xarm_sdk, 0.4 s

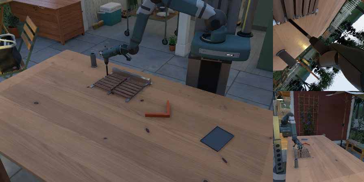R 84 -688 166, -53 -83 -14, 85 -52 -12, 0, tips 35 63 103, 20 37 68, 5 35 70. Base. Camera 1469 41 880, -79 -28 -55, -32 95 -1
arm.set_servo_cartesian([84.4, -687.6, 165.8, -138.8, 79.3, 99.1])
arm.set_gripper_position(0)
arm.move_thumb(34.7, 63.1, 103.2)
arm.move_index(20.2, 37.1, 68.0)
arm.move_middle(5.3, 35.2, 69.8)
base.move(0.0, 0.0, 0.0)

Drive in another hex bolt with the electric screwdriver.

arm.set_servo_cartesian([85.2, -688.8, 164.8, -138.1, 79.5, 100.1])
arm.move_thumb(34.6, 64.9, 102.5)
arm.move_index(19.9, 45.9, 59.0)
arm.move_middle(5.6, 43.4, 55.2)
